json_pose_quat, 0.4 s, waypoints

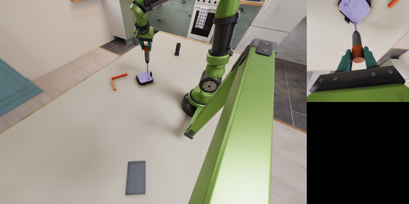R 411 -70 984, 16 -37 -92, 93 37 2, 37. Camera 20 439 1297, 33 -49 -81, -83 -56 0
{"arm": {"position": [0.411, -0.070, 0.984], "rotation": [0.175, 0.550, 0.810, -0.109], "gripper": 0.037}}

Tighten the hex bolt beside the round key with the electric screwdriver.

{"arm": {"position": [0.383, -0.049, 0.985], "rotation": [0.258, 0.547, 0.789, -0.109], "gripper": 0.027}}
